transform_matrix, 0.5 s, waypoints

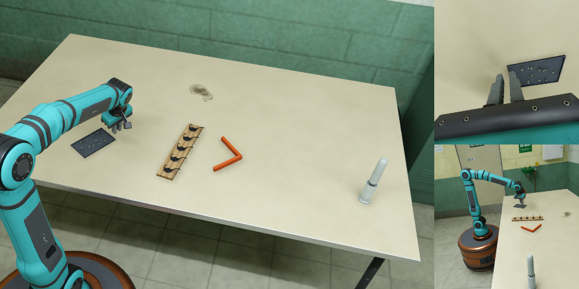R 570 219 80, 6 25 -97, -99 10 -4, 12. Base. Camera -185 -755 1199, 59 39 -71, 59 -80 5
matrix: -0.087 -0.994 0.061 0.570 -0.963 0.100 0.249 0.219 -0.253 -0.037 -0.967 0.080; gripper: 0.012
base: 0.000 0.000 0.000

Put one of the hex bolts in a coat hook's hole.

matrix: -0.107 -0.993 0.047 0.513 -0.947 0.116 0.301 0.261 -0.304 -0.012 -0.953 0.081
